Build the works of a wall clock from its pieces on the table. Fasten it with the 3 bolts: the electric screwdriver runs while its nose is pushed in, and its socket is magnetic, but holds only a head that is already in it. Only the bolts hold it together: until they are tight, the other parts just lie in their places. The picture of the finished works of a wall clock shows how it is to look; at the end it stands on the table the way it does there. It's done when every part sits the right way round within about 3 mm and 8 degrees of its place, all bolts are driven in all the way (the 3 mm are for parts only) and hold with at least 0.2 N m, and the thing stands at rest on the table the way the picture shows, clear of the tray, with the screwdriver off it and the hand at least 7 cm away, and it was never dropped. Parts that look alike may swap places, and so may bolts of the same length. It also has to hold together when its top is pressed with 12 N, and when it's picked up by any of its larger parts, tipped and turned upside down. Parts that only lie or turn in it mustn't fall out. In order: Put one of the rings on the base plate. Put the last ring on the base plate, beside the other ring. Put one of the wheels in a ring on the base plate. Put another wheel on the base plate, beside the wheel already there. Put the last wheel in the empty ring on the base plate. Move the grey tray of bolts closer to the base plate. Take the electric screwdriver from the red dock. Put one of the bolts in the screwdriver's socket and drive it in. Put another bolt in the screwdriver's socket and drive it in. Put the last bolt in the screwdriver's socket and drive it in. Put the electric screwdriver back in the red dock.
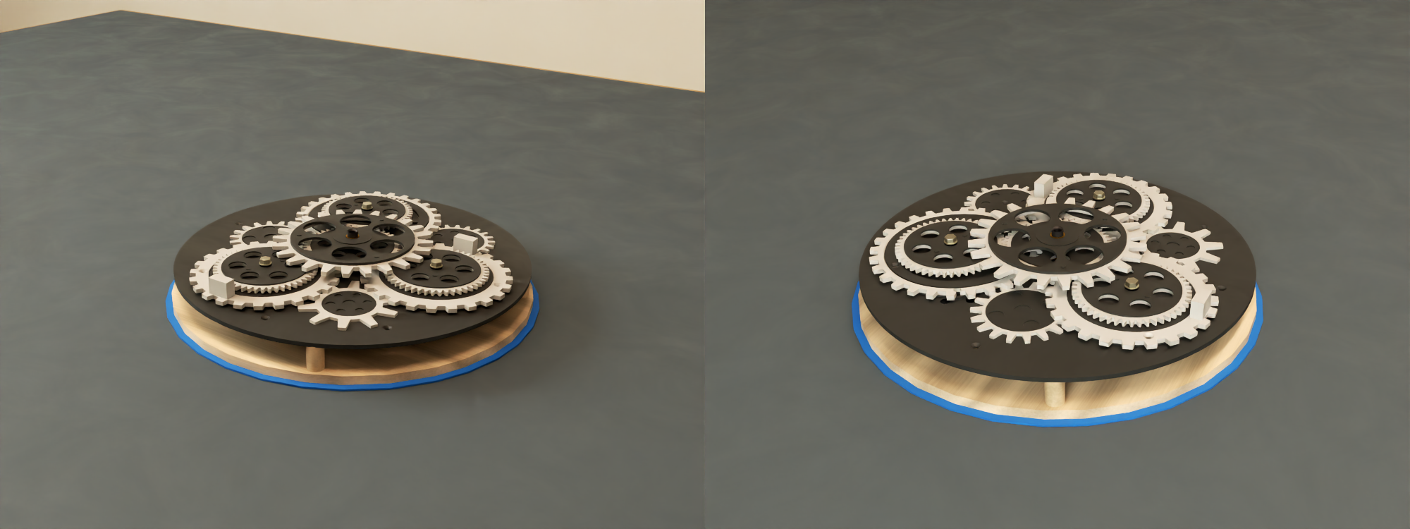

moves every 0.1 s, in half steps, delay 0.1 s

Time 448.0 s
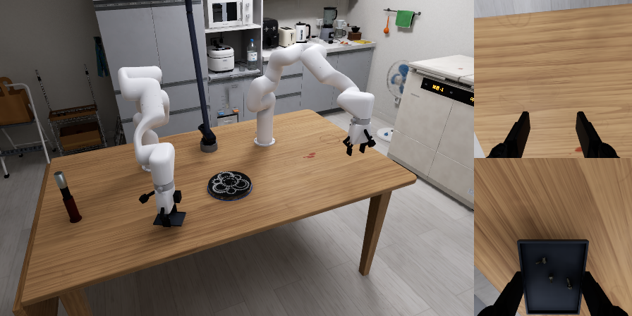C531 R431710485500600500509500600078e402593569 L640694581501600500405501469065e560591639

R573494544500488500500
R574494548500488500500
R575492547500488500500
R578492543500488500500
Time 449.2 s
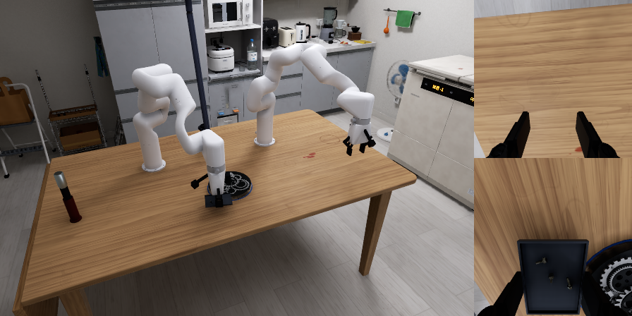C531 R476710512500600500486500599078e413594576 L640694581501600500405501469065e560591639

R573494544500488500500
R577490545498488499500
R578492548500488500500
R578496548500488500500
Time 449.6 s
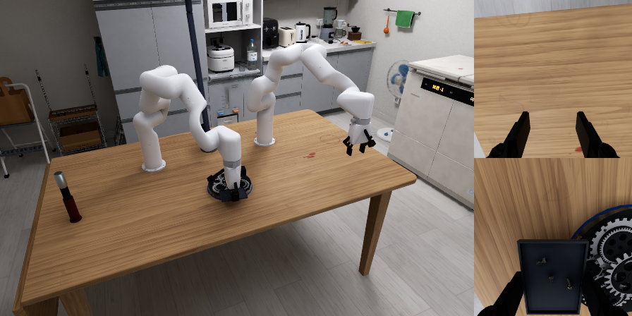C531 R494710523500600500476500597078e419596578 L640694581501600500405501469065e560591639

R578496543500490500500
R580494548499490498500
R580492548499488498500
R575492545500488500500
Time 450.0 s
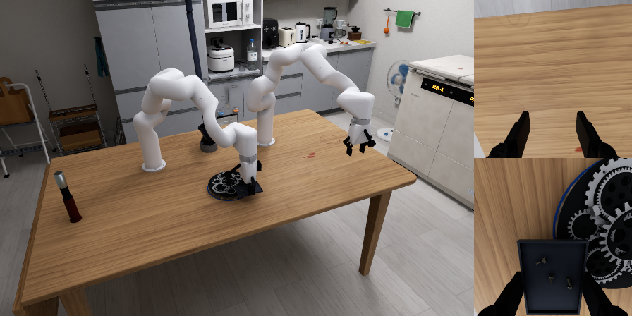C531 R510711533500600500469500595078e426601579 L640694581501600500405501469065e560591639

R578492543500488500500
R577492545501490498500
R574492542499490498500
R576492543499490498500
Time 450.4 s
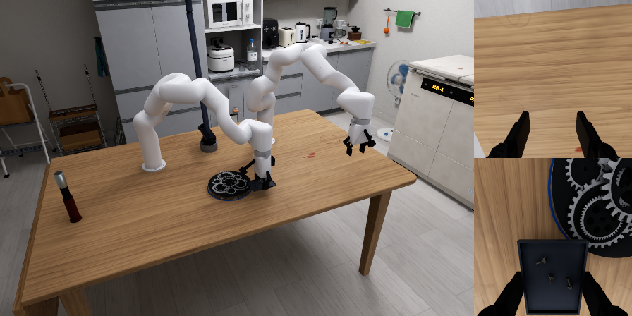C531 R526711542500600500461499592078e434607580 L640694581501600500405501469065e560591639

R577494547501488498500
R575498545500488500500
R565504536498490499500
R552510530499494498500
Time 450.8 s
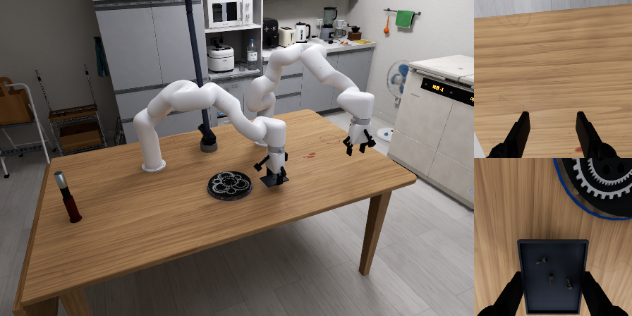C531 R541712552499600500453499588078e442618582 L640694581501600500405501469065e560591639

R538520520501496498500
R522526510
R510526503501498498500
R504514501
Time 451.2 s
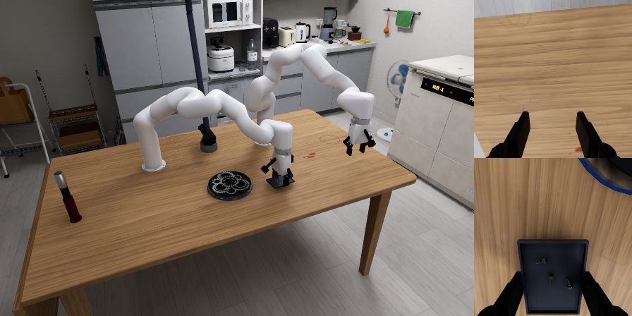C531 R547718555499600500451499587078e448627583 L640694581501600500405501469065e560591639

R502502501
hold
hold
R500494500
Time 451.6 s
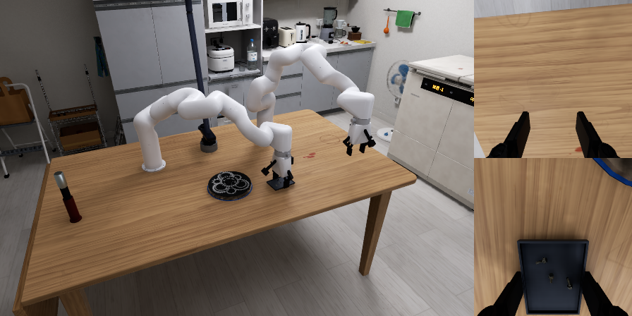C531 R547720555500600500450500587078e448628583 L640694581501600500405501469065e560591639

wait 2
R499494502
R499496502498500501500
R499500502
R499502502
R499502498
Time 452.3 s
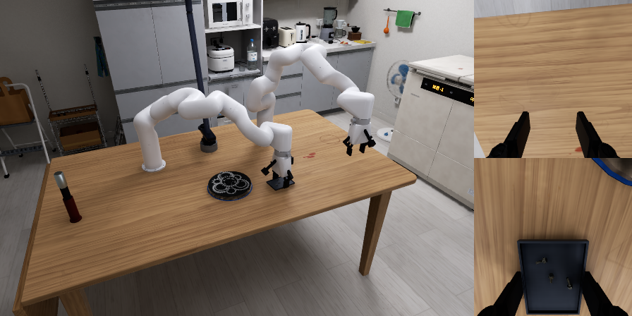C531 R547720556500600500450500587078e448628583 L640694581501600500405501469065e560591639

R501502498
R500502500
R500504500
R500502500
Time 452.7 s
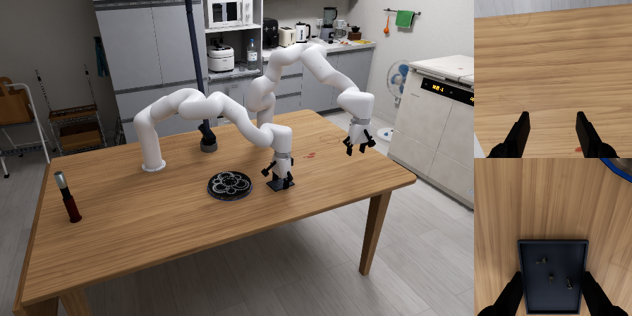C531 R547722556499600499451500587078e449629583 L640694581501600500405501469065e560591639

R500504500
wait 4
R498502499
hold
hold
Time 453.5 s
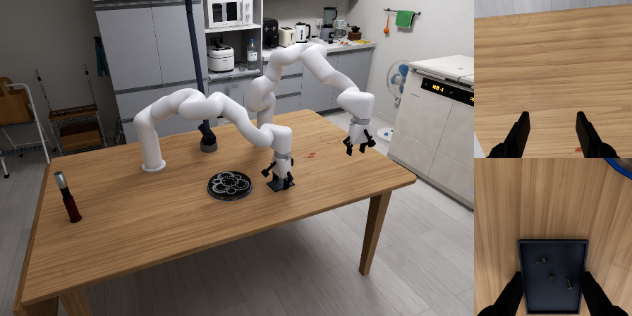C531 R548722556500600500450500587078e449629583 L640694581501600500405501469065e560591639

hold
hold
hold
R498500501
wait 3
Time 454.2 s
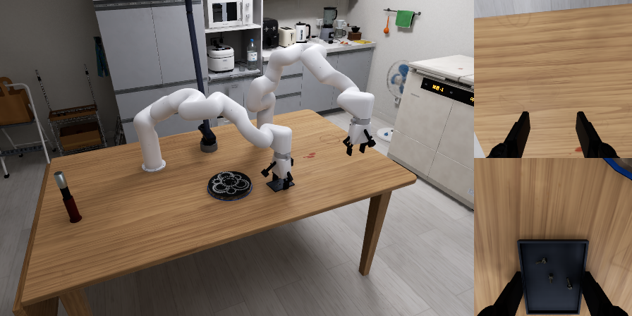C531 R547722556500600500451500587078e449629583 L640694581501600500405501469065e560591639

hold
hold
R500500500
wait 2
Re504504516
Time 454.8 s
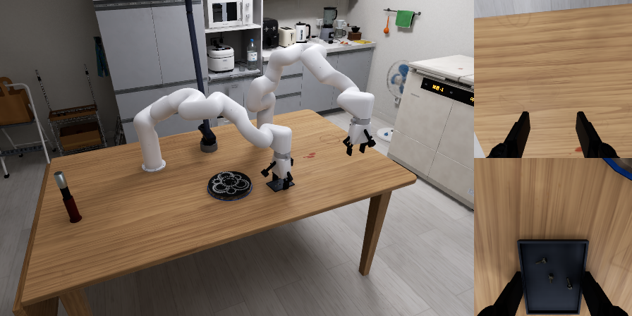C531 R547722556500600500451500587078e449629583 L640694581501600500405501469065e560591639

R500498500
hold
R500496500
hold
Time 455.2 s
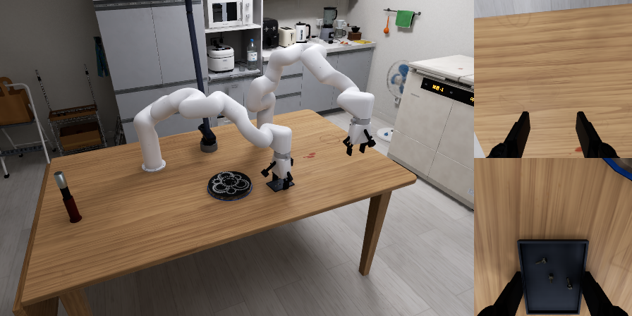C531 R547722556500600500451500587078e449629585 L640694581501600500405501469065e560591639

hold
hold
hold
hold
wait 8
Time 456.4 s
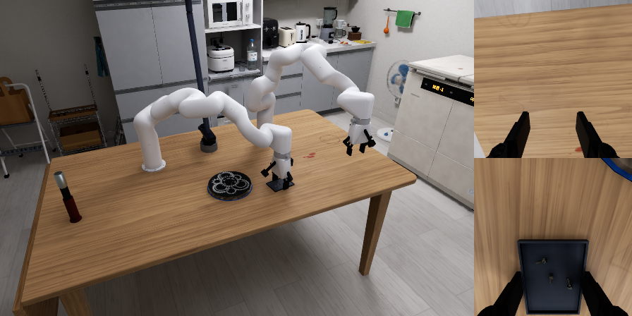C531 R547722556500600500450500587078e449629585 L640694581501600500405501469065e560591639

hold
hold
R500498500
hold
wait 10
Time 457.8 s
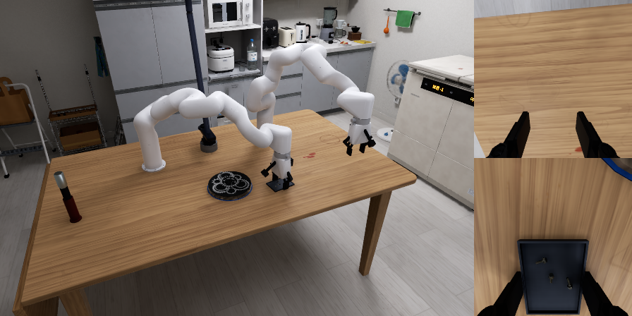C531 R547722556500600500451500587078e449629585 L640694581501600500405501469065e560591639

R500496500
hold
R500498500
hold
R502496501
hold
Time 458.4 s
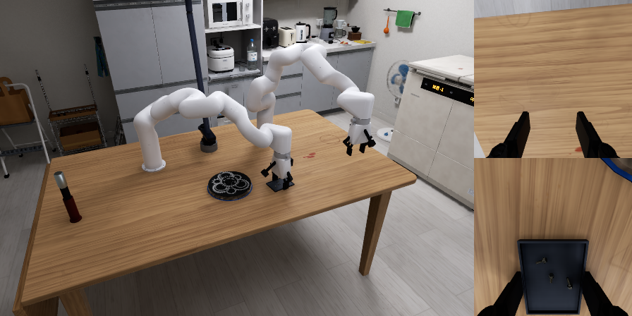C531 R547722556500600500450500587078e449629585 L640694581501600500405501469065e560591639

hold
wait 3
R500498500
R500496500
hold
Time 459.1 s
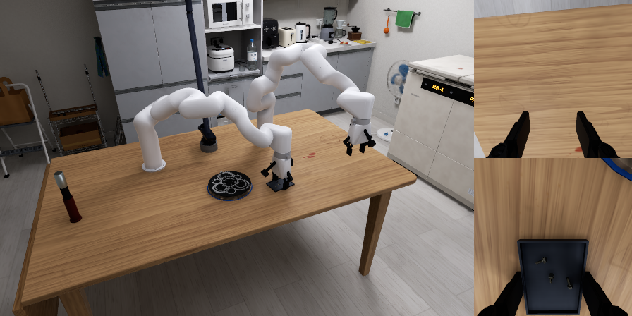C531 R547722556500600500450500587078e449629585 L640694581501600500405501469065e560591639

R500498500
hold
hold
hold
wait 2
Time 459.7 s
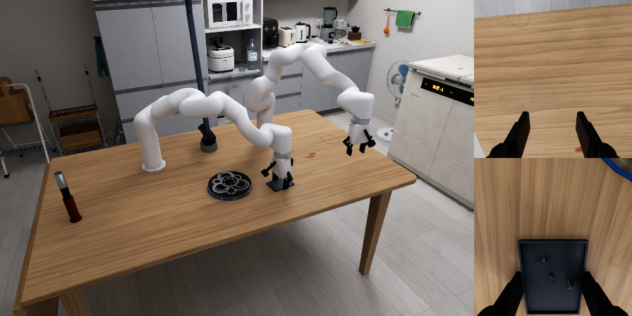C531 R547722556500600500451500587078e449629585 L640694581501600500405501469065e560591639

hold
hold
hold
hold
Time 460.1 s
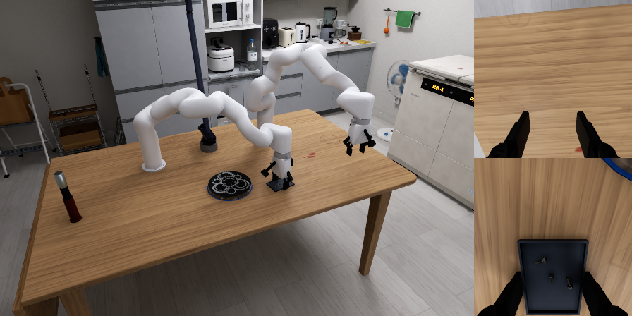C531 R547722556500600500450500587078e449629585 L640694581501600500405501469065e560591639

hold
hold
R500496500
hold
R500498500
hold
R500496500
hold
hold
R500498500
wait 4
R501502498500502500514 L492500498500502500500
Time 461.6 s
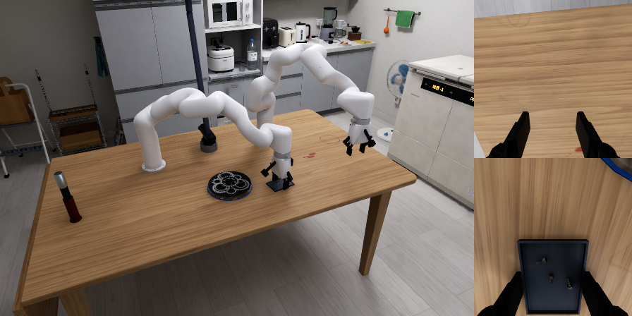C531 R547722556500600500450500587078e449629585 L640694581501600500405501469065e560591639

L477502494500510500500
L456504486500520500500
L437506481500526500500
L419506477500534500500
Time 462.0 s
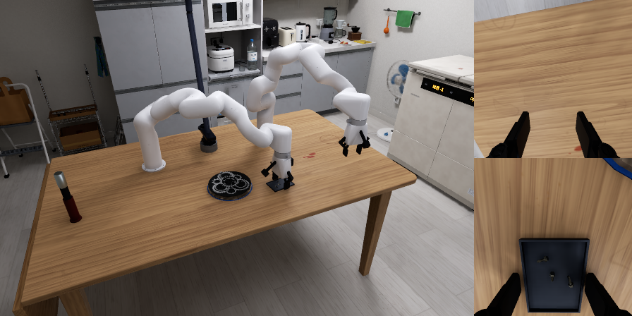C531 R548722556500600500451500587089e449629585 L633695579501600500402501478065e559590640

R498504501 L408510474500540500500
R499492502 L402510472500542500500
R501474502 L400510472500542500500
R496454499500500500466 L400508472500544500500
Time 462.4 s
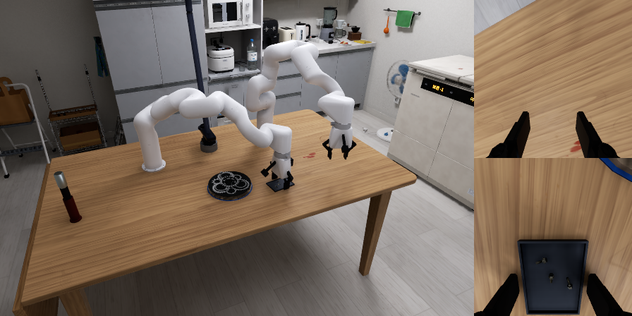C531 R547721556500600500451500587089e449629585 L614697574501600500400501507065e552587644

R483440495 L402508472499542502500
R460444487 L400506472499542502500
R432456482 L401506474500542500500
R409470478 L397508473500544500500
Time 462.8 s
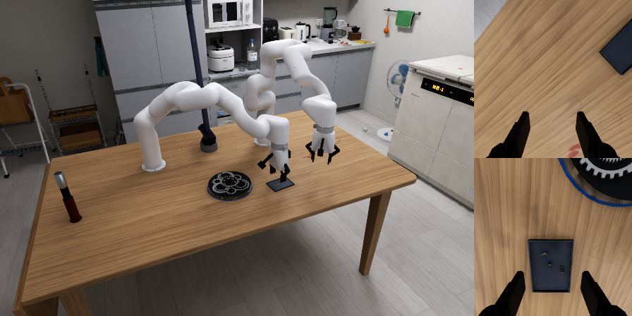C531 R542710554500600499451501587072e445620586 L593698568500600499407500537065e546585646

R401472476 L402510472500544500500
R401472476 L401512474500544500500
R397474475 L399512473500544500500
R395474474 L403510476500540500500
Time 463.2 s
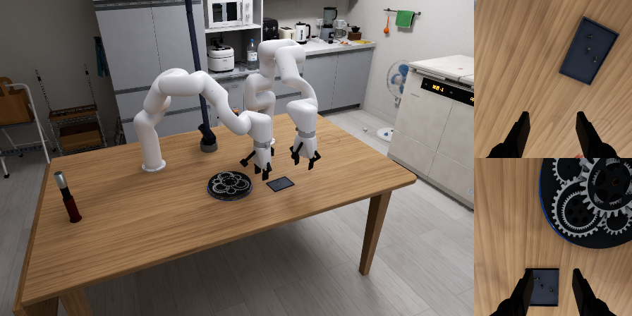C531 R524705550500600499451501587055e432603587 L574700562500600499422501562065e542584647

R395474474 L409512478500538500500
R394474472 L422510482500532500500
R392474471 L436506485499528502500
R394474472 L452506487499520502500
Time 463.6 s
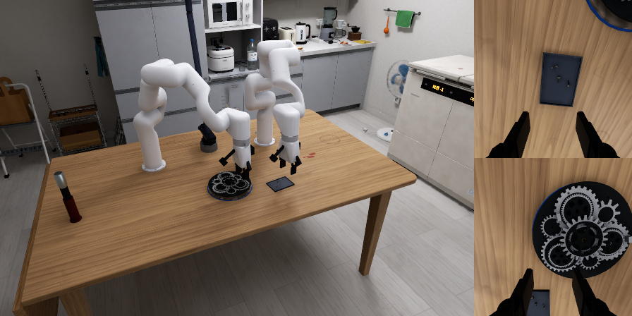C531 R499698544500600500451500587055e416591588 L554703557501600500444501583065e539585645

R398474471 L471508492500514500500
R396474472 L482508497500508500500
R399470475 L494504500
R396470472
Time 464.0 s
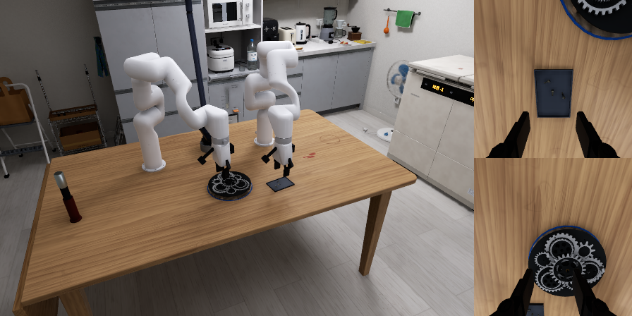C531 R477693538500600500451500587055e400585592 L548704556500600499451501587065e539585644

R400472472
R396474471
R396474472
R399474473
